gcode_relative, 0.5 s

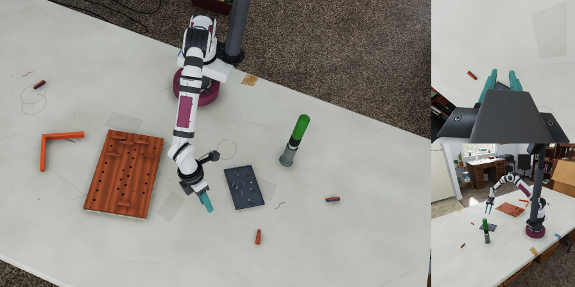R 456 223 63, -1 38 -93, -58 -76 -30, 27. Camera 1062 356 1255, -56 -13 -82, -37 92 11

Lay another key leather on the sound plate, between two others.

G91 G1 X11.5 Y104.1 Z-4.8 A-16.4 B-9.3 C29.5 S26.9
